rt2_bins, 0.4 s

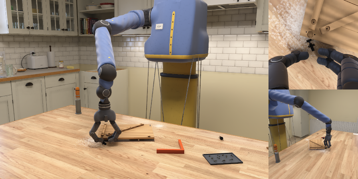R 907 24 22, -1 0 -100, -73 68 1, 24, tips 0 -24 159, 15 22 160, -15 22 160. Base. Camera 1829 785 523, -83 -53 -19, -54 84 0

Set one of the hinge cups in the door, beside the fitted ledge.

0 129 127 117 128 128 128 216 128 128 128 128 128 128 128 128 128 128 128 128
